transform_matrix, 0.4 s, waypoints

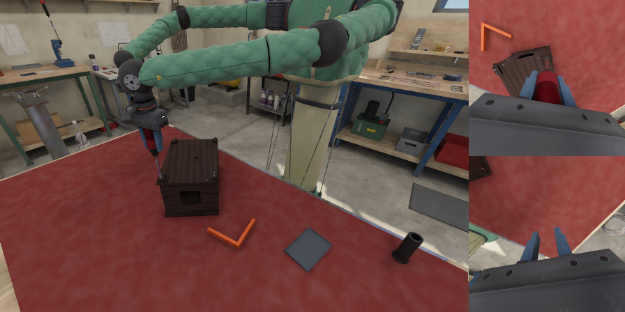R 800 -586 1041, 0 0 -100, 70 -71 0, 30. L 992 -110 1083, -1 -1 -100, 34 -94 1, 36. Base. Camera 1266 454 1434, -63 -53 -56, -65 76 1
right matrix: 0.709 0.705 0.000 0.800 0.705 -0.709 0.001 -0.586 0.001 -0.001 -1.000 1.041; gripper: 0.030
left matrix: 0.940 0.341 -0.008 0.992 0.341 -0.940 -0.008 -0.110 -0.010 0.005 -1.000 1.083; gripper: 0.036
base: 0.000 0.000 0.000

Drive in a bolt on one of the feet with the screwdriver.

right matrix: 0.709 0.705 -0.004 0.800 0.705 -0.709 0.007 -0.586 0.002 -0.007 -1.000 1.042
left matrix: 0.940 0.341 -0.014 0.995 0.341 -0.940 -0.005 -0.110 -0.015 0.000 -1.000 1.083; gripper: 0.000
